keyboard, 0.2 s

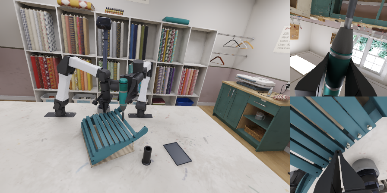R -226 450 777, 4 99 9, -100 4 6, 5. L -80 256 562, -34 21 -92, 94 3 -35, 37. Camera 556, 4 37 93, 99 -11 0

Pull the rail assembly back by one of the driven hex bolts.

R> x5 L> x10
